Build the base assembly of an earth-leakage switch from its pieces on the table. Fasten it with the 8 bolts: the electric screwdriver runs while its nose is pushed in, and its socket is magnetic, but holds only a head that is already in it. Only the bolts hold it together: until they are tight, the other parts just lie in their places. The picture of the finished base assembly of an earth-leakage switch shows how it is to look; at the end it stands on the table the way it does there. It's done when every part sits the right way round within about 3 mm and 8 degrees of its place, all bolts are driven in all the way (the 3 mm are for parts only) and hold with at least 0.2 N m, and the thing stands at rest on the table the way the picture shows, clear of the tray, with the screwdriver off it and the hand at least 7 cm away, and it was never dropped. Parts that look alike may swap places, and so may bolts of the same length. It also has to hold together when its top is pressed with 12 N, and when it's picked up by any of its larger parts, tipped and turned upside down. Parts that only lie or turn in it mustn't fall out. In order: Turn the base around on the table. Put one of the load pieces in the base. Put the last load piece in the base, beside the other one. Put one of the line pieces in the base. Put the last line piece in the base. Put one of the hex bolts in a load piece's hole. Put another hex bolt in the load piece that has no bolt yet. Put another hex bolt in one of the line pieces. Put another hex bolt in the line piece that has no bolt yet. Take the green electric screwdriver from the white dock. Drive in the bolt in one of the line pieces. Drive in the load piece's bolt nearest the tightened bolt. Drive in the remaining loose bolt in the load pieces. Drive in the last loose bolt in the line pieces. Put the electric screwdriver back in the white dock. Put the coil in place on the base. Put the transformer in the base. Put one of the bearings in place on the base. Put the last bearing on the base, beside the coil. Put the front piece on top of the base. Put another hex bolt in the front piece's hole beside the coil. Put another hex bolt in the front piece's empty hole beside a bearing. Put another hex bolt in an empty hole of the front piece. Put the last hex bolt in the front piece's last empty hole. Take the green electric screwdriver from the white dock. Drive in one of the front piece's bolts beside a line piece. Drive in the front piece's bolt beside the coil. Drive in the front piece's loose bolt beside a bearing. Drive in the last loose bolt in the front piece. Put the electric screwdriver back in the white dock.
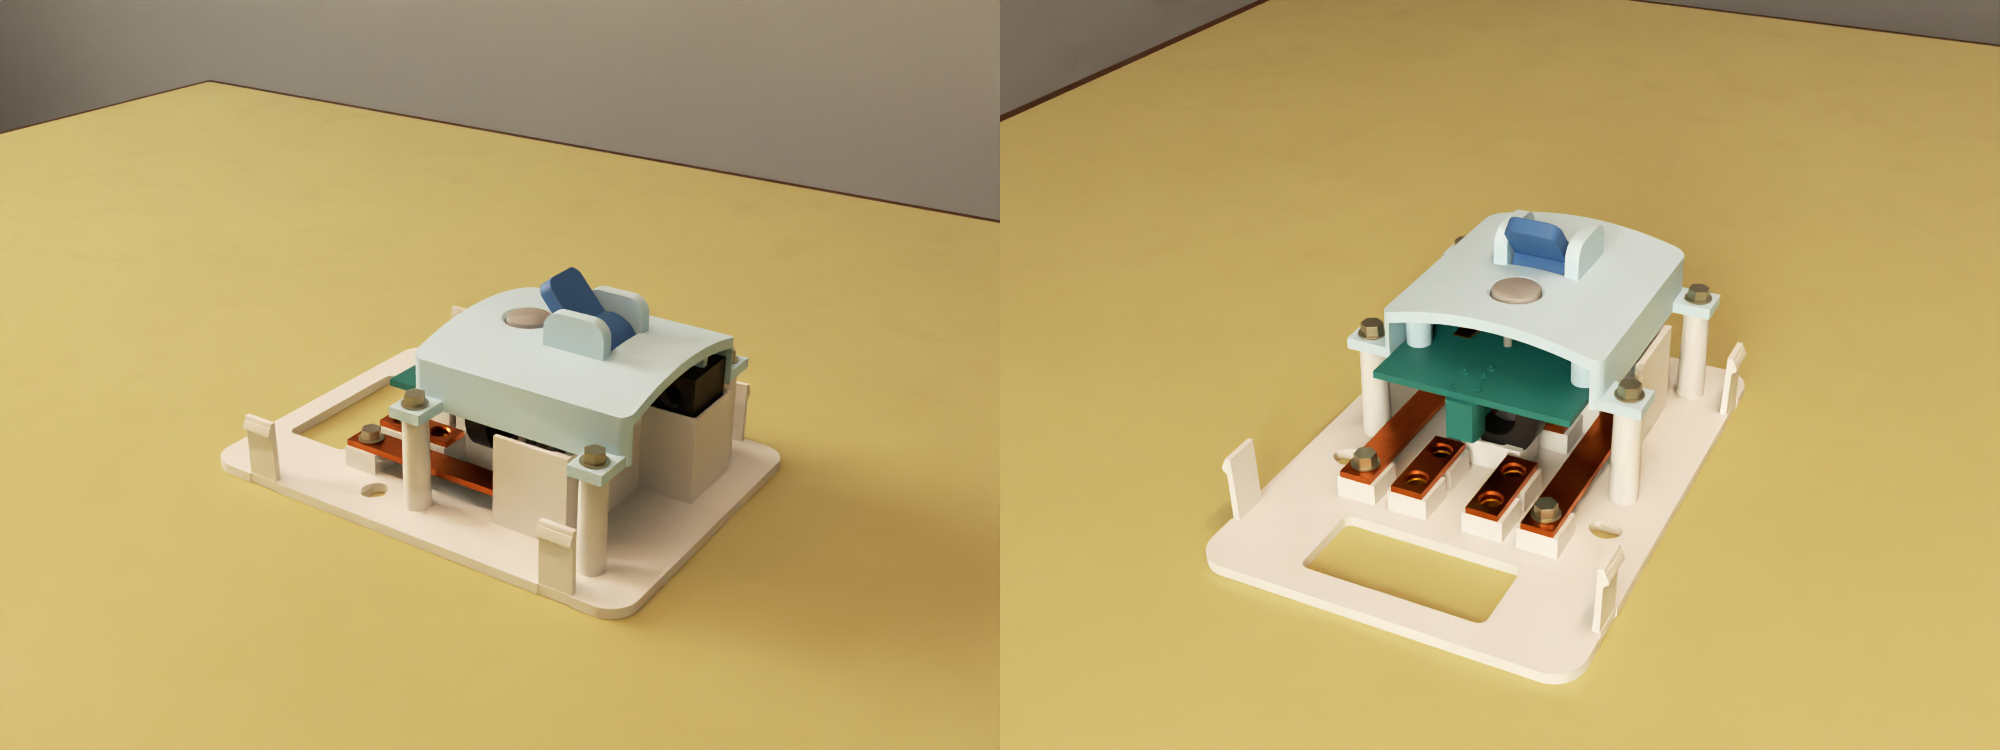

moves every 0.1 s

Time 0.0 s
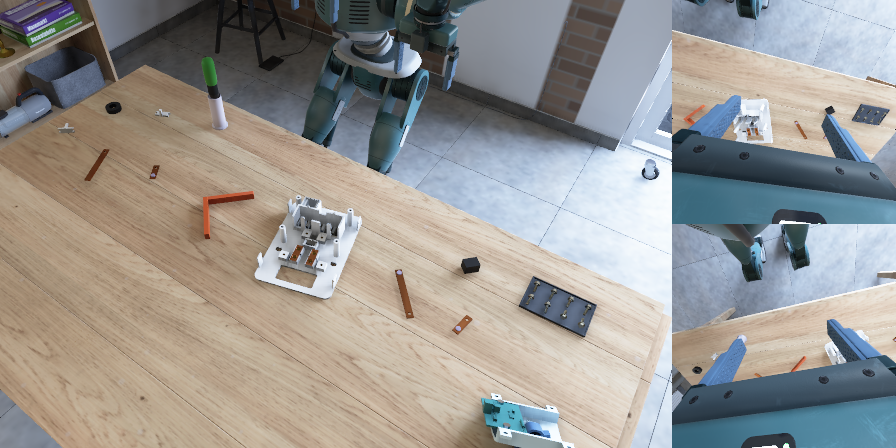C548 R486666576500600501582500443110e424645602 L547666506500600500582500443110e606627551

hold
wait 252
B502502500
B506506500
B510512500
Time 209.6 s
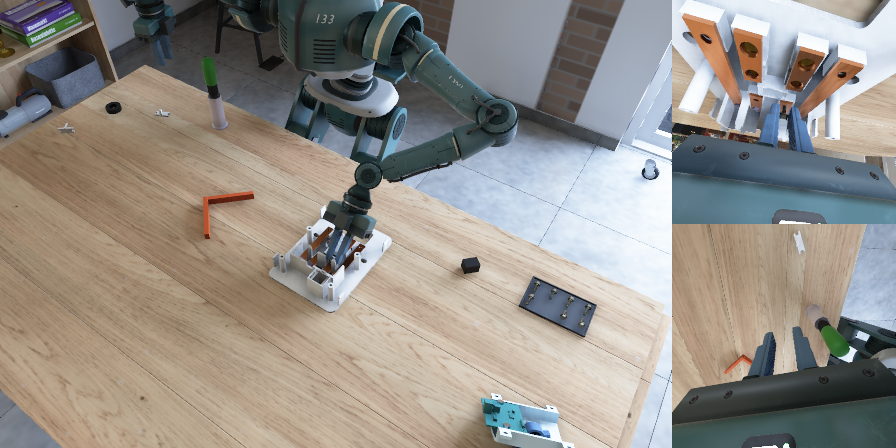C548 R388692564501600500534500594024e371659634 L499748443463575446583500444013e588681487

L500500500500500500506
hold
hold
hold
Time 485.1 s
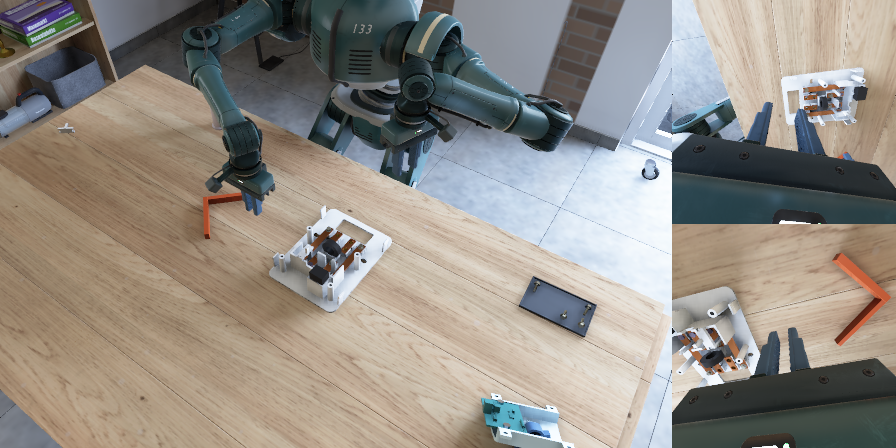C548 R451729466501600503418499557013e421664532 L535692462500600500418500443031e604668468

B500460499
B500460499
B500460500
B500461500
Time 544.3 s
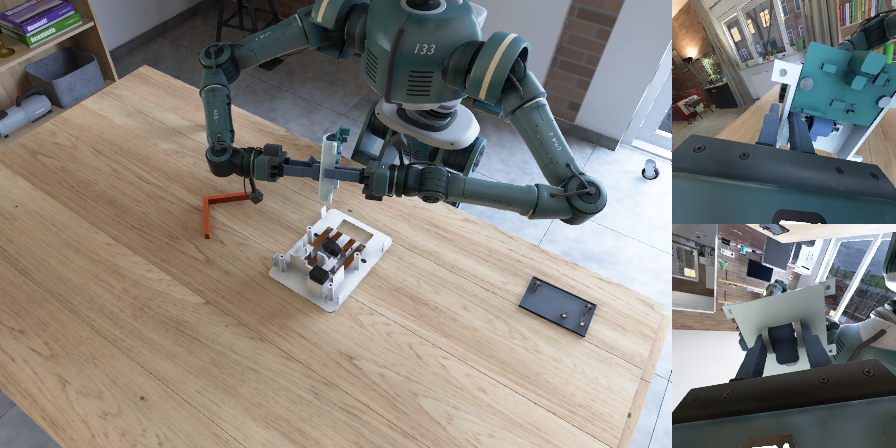C548 R492698465599502487511550586046e428683546 L496688454401501516514550585015e624695442

L502500499
L506500499
L512500498
L517500497
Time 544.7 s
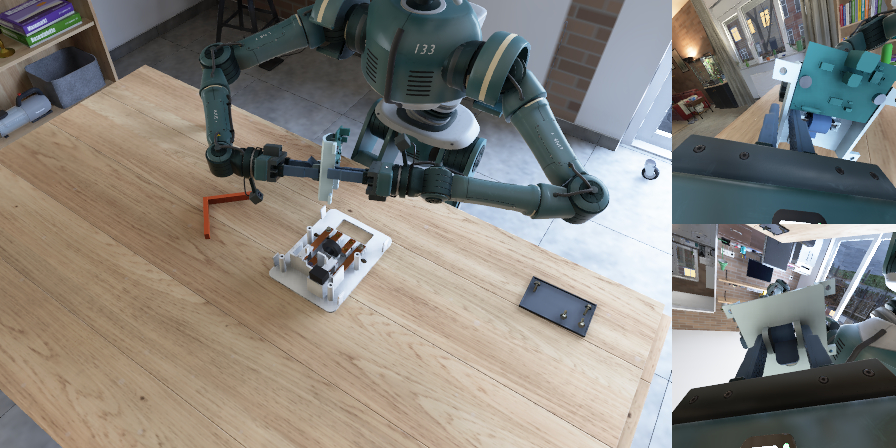C548 R492698465599502487511550586046e428683546 L498688454401501516514550585015e627696444

L525500494502500498500
L532501491503500494500
R498499500 L537502487505499490500
R496498500500500501500 L540502485507499487500
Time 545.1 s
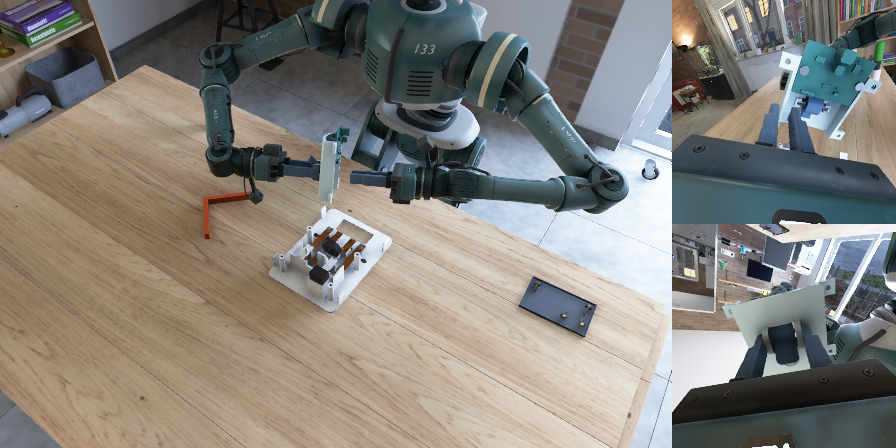C548 R492698465599502487511550586046e428683546 L511689450402508516517545587015e639692450

R496496499499500504500 L542503483509498482500
R497495496498500508500 L542503482511497479500
R499493493497499514500 L542503482512495477500
R500492489496498519500 L541505484512494476500
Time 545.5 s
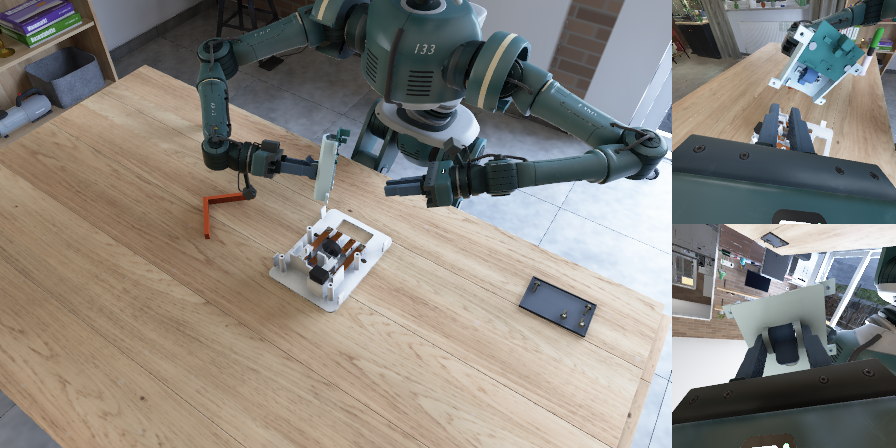C548 R491696464598513487504553585046e427678544 L529690443407533514524525594015e652673456

R502494486495498523500 L539504487512492476500
R502498485495497525500 L537504489511491475500
R501502485495496526500 L534503490510491475500
R500507484496496527500 L533503491509490476500
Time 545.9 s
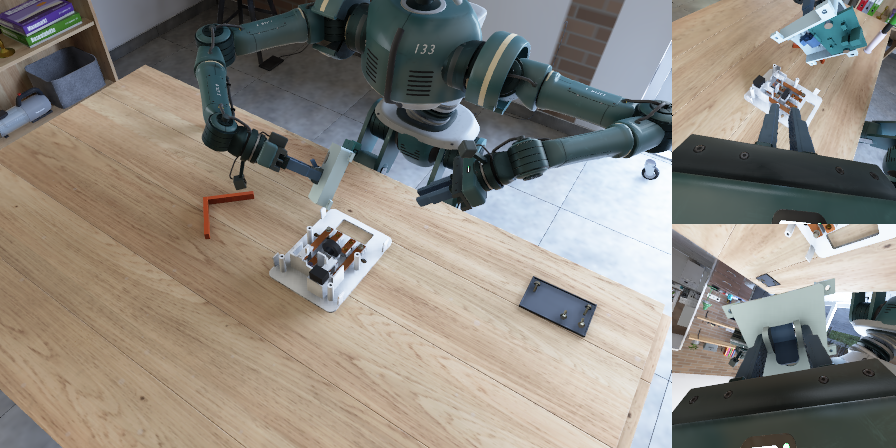C548 R492695458588547489480557580046e430665537 L545691438422562512517502599015e656662461

R500511484496495527500 L532503492509488476500e498506498
R500512485496494527500e518470477 L532503493508487476500
R500514484497493527500 L530503494506486476500
R499514484498493526500 L528502495505485476500e486520483
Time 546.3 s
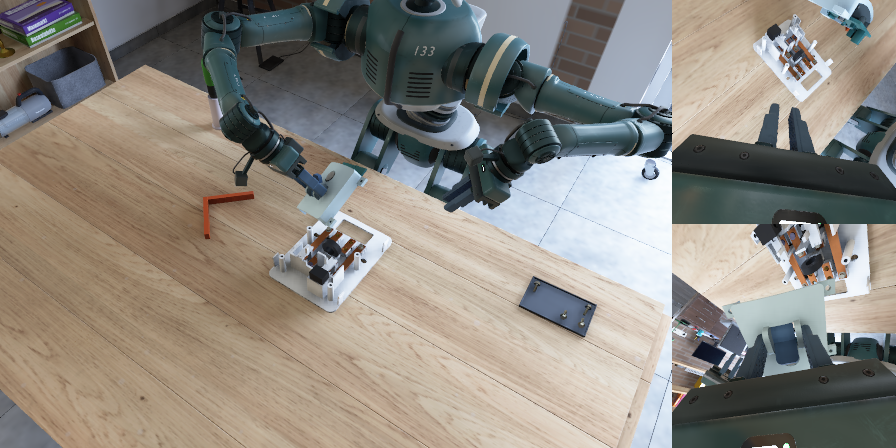C548 R492701451563577492451547574046e437653527 L558692436446584508496487599015e654666459

R499518484499492526500 L525501497504484476500
R498521485499492526500 L522501500503484477500
R498526485500491526500 L518502503501484477500
R497529486501491525500 L514501505500485478500e473509477
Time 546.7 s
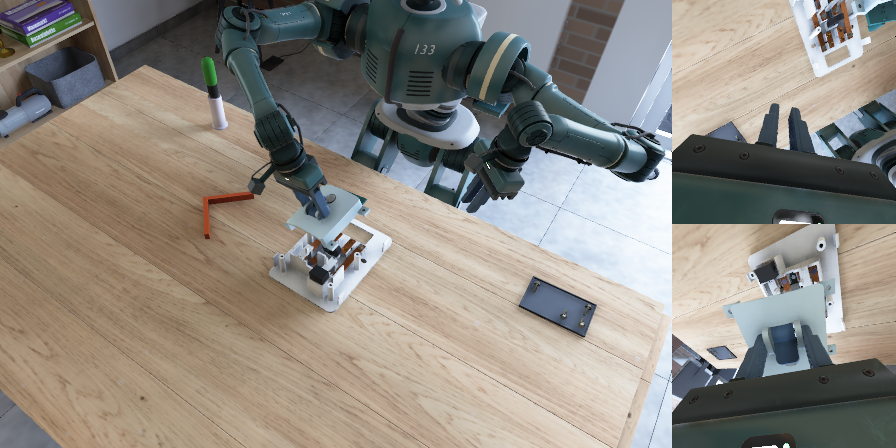C548 R491710445529596497429524566046e450645516 L568693435475597503468489594015e646675450

R498532488501493521500 L509500506499487481500e476499480
R499531490501494517500 L505499506499489485500e483492485
R499527494501496512500 L503499505499492489500e489489491
R500521496501497507500 L501499503500495493500e495488496
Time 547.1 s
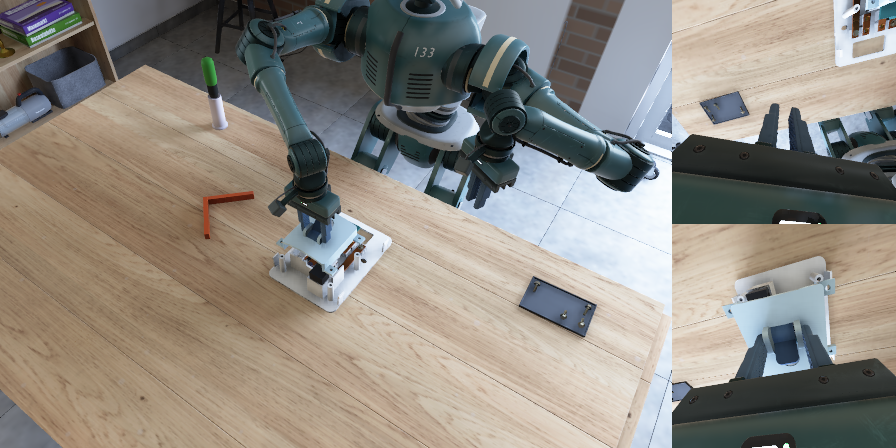C548 R490723440503600500419503559046e461648507 L571692438498600500451499587015e638672444

R500514498500499503500e505506495 L500501502500498497500
R500509500 Le500498500
hold
R500498500
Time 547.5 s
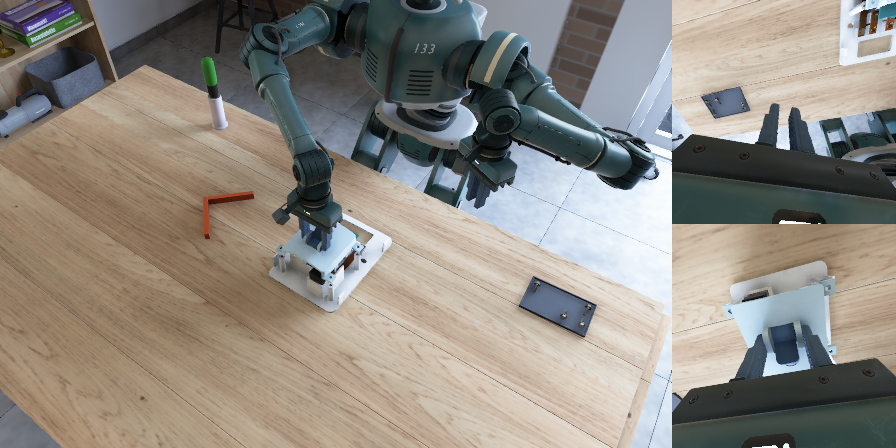C548 R490727440501600500419501558046e463649505 L571692438501600500449501586015e638670444

hold
L500500500
hold
hold
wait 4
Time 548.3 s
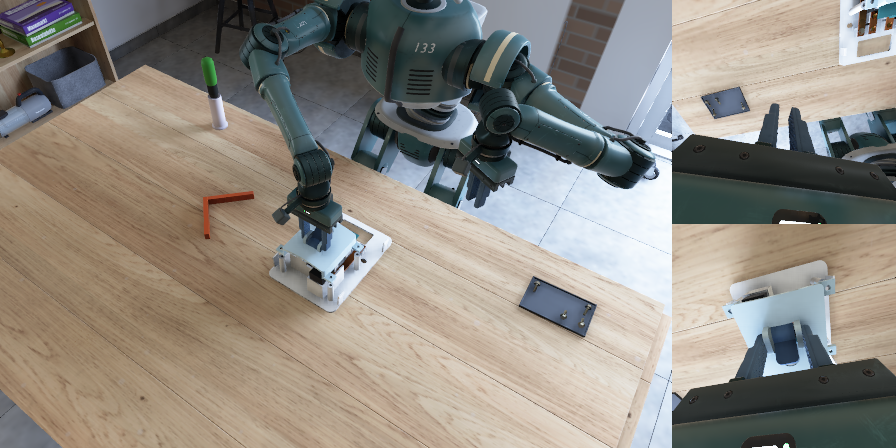C548 R490727440501600500419501558046e463649505 L571692438500600500450500586015e638670444

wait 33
R500500500
R500502499501499501500
R500504499
R500504499
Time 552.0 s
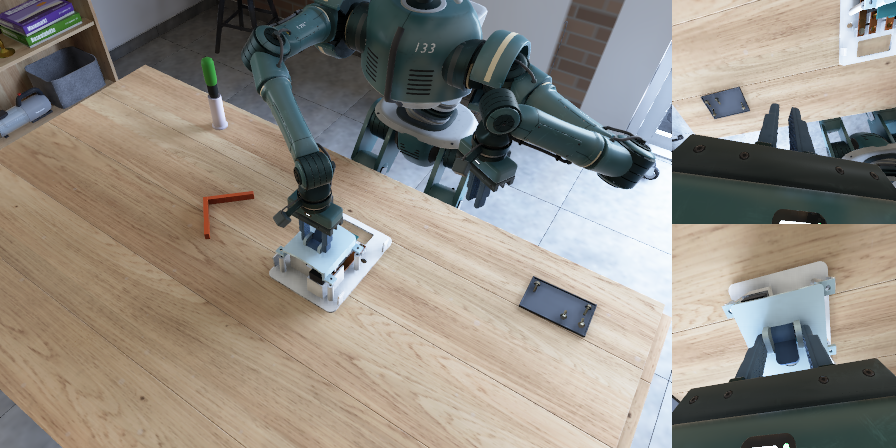C548 R490728439500600501418499557046e464650505 L571692438500600500450500586015e638670444

R500504499
R500505500
R500505500
R500505500
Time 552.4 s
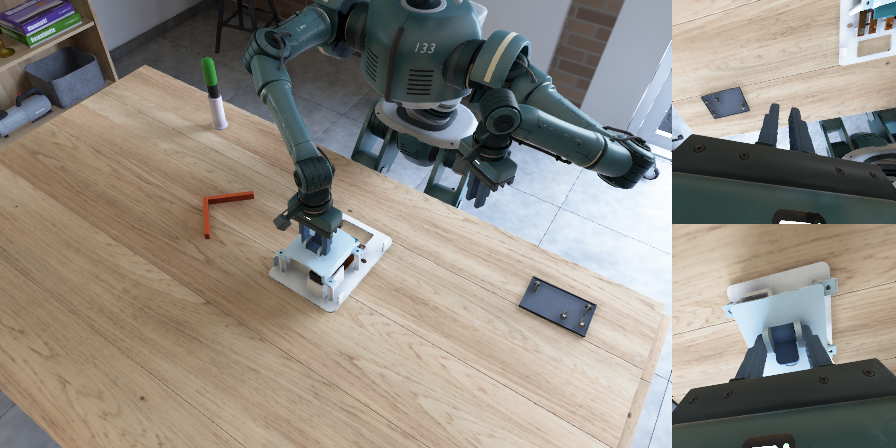C548 R490731439500600501418499557046e464651504 L571692438500600500450500586015e638670444

R500505500
R501504501
R500503501
R500502500
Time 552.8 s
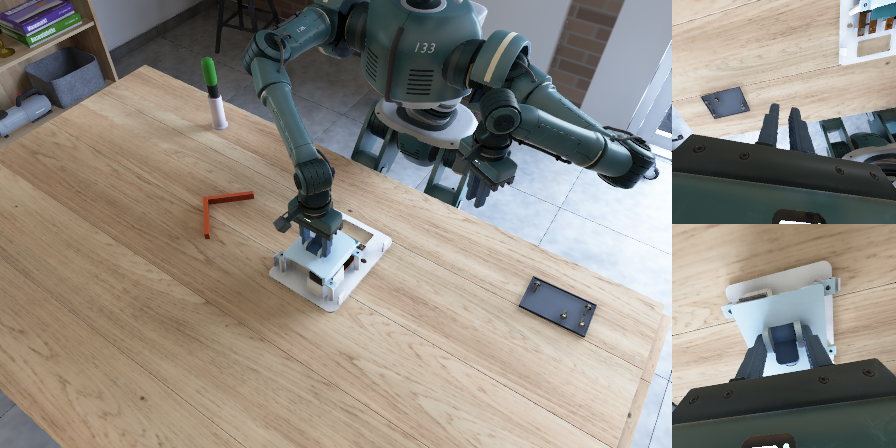C548 R490732439500600500418500557046e464652504 L571692438500600500450500586015e638670444

hold
R500499500
hold
hold
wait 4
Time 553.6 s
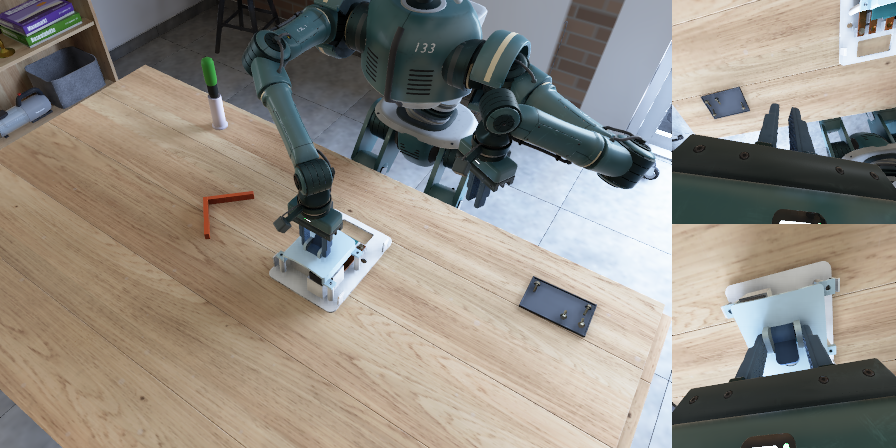C548 R490732439500600501418500557046e464652504 L571692438500600500450500586015e638670444

R500500500500500500514
R500500500500500500507
hold
hold
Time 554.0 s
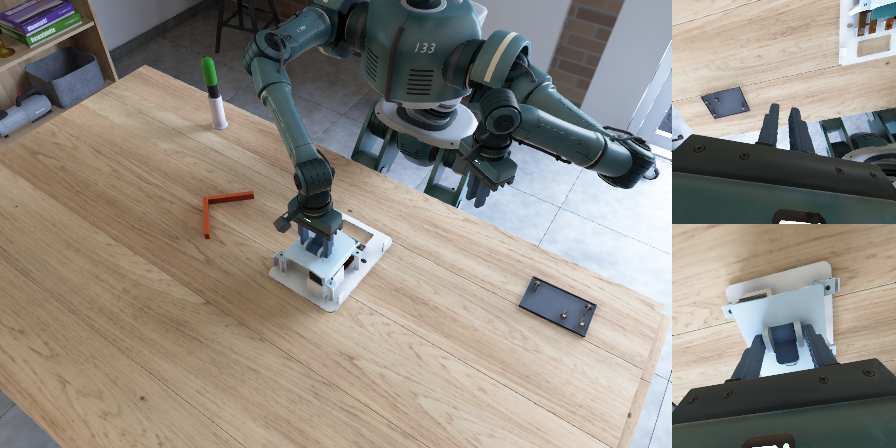C548 R490732439500600501418500557053e464652504 L571692438500600500450500586015e638670444

hold
R500499500
R500497500
R500492500
R500487500
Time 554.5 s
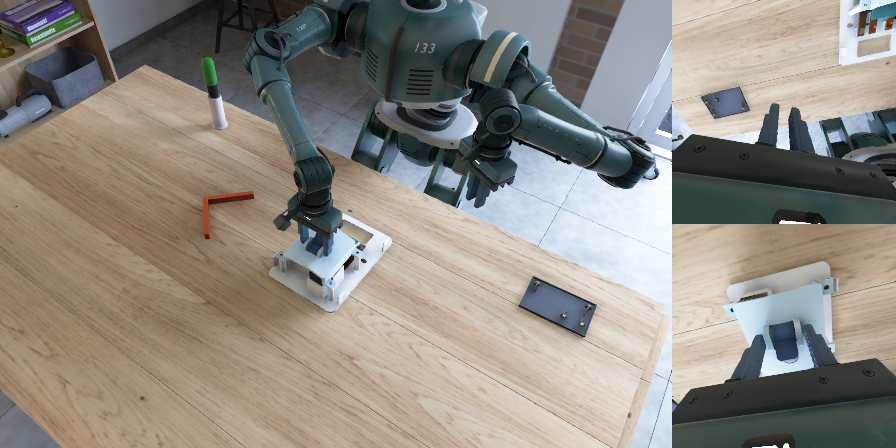C548 R490730439500600500418500557053e464651504 L571692438500600500450500586015e638670444

R500481500
R501479500
R501481500
R500487500
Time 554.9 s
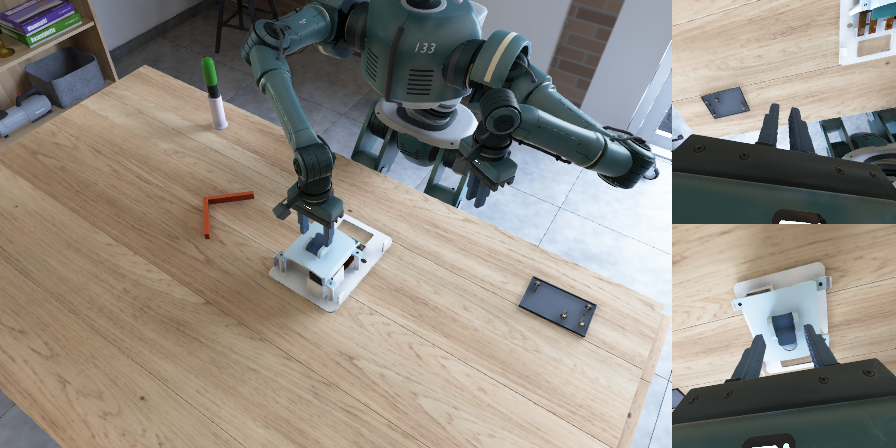C548 R490722439500600500418500557053e464647505 L571692438500600500450500586015e638670444

R499494500
hold
hold
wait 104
R500499501 L501501500500500500503
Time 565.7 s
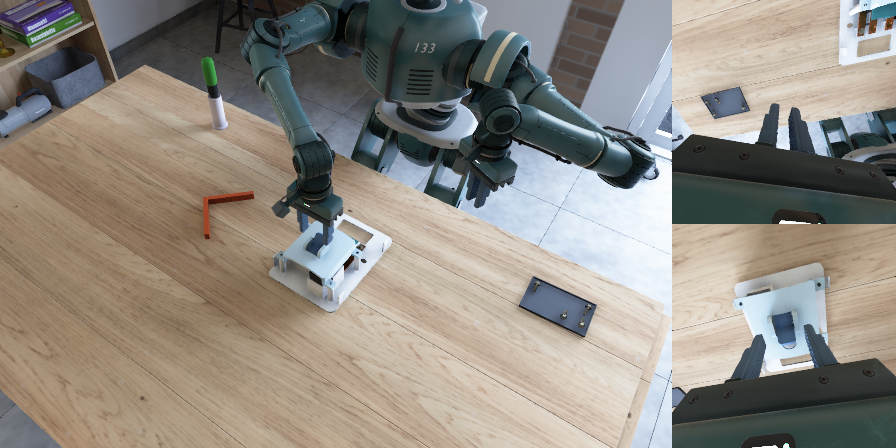C548 R490721439500600501418500557053e463646506 L571692438500600500450500586015e638670444

R498498505 L504503499499499501500
R495497510 L509506497498499502500
R491494517 L516511495497498503500
R486492524 L524517494495496504500
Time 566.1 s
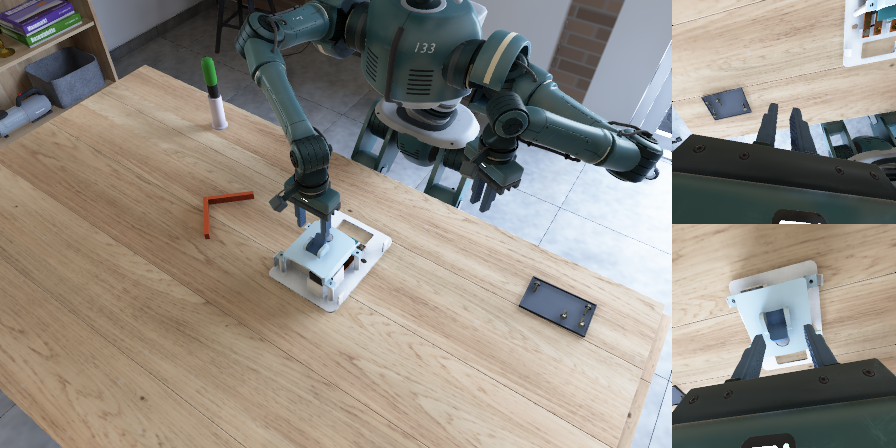C548 R488720443500600501418500557053e460644509 L574695437498600497448501586018e645669449

R482489533 L531522493494495505500
R479487540 L536526491493495506500
R478486543 L539527489492494507500
R477486543 L541527489492494507500e528466565
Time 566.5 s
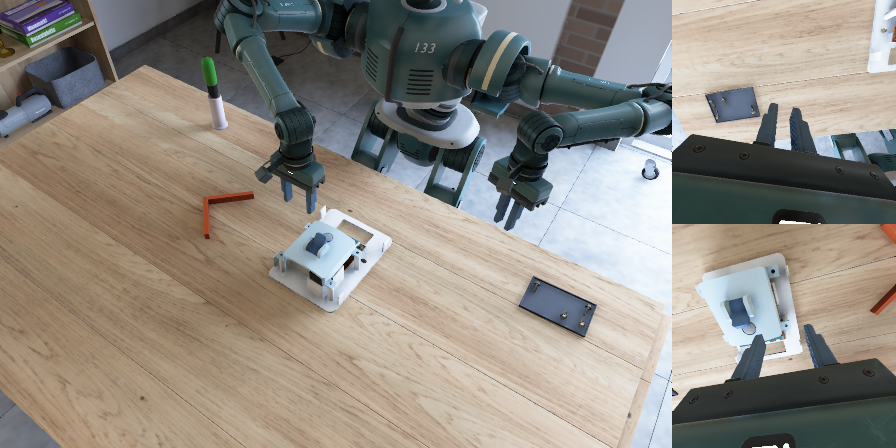C548 R479715459500600500418500557053e447636522 L589706433490599487441505581018e662656472

R477486543e476484541 L541527489492494508500
R477486543 L541528489492494508500
R477485543 L541527489492494508500
R477486543 L541527489493494508500e505495536
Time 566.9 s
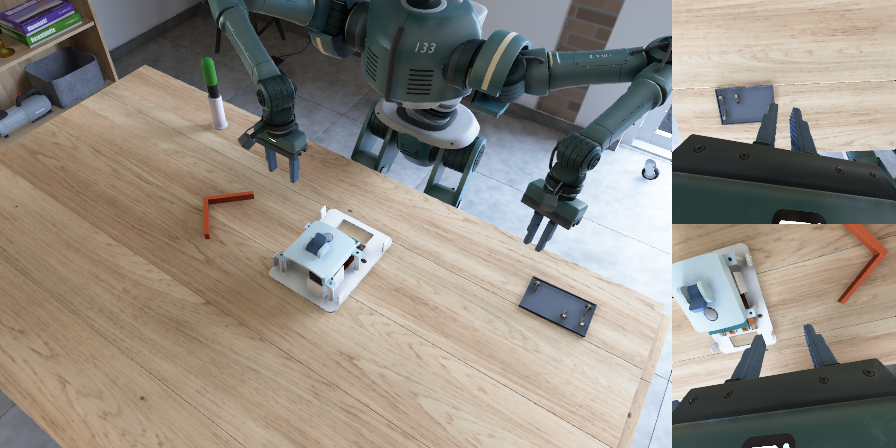C548 R470709477500600500418500557053e437631540 L607718429481595475434507575018e668646494

R477485544 L541527488493494509500
R476485544 L541528488493494509500
R476486544e488501553 L541527489493494508500
R476487544 L540527489493495508500
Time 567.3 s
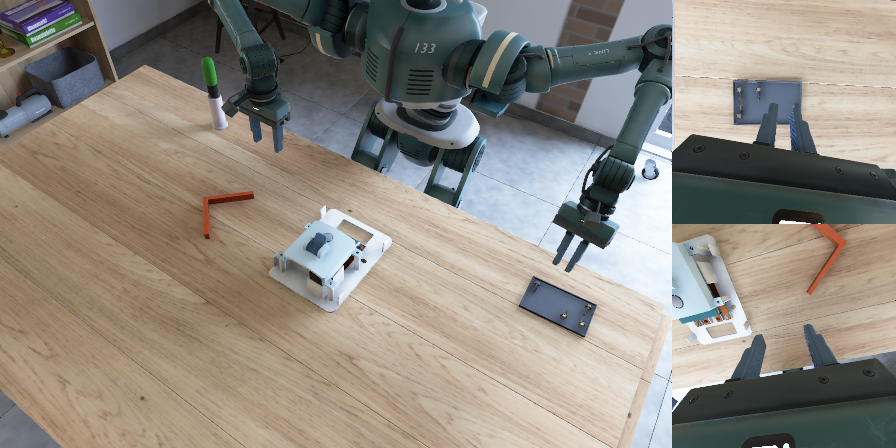C548 R460703495500600500418500557053e431630562 L624730424472589464427505568018e669648505

R477486544 L540527489494495508500e505525514
R477486543500500500500e492522554 L538525489494495508500
R476487543 L532521491495496507500
R477488541 L524516494496497505500
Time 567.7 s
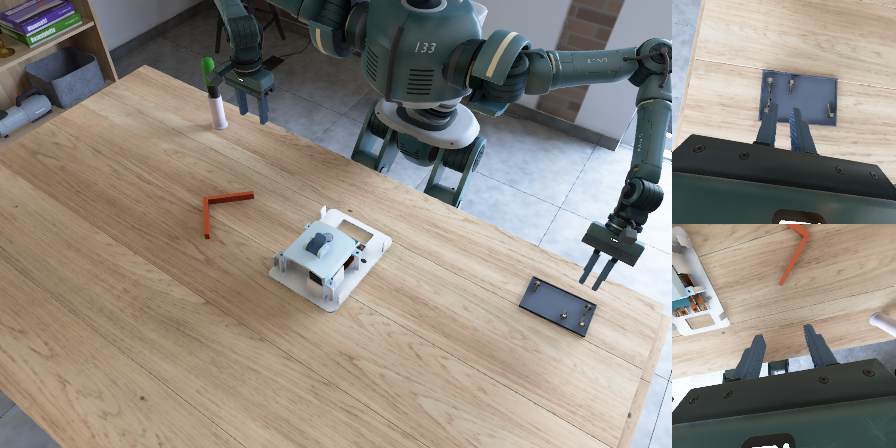C548 R450697514500600499418501557053e427639585 L640740420464582454422501563018e671659510

R481489534 L516511496498498503500
R485490526 L510507498499499502500
R489494517
R494497510 L501501500
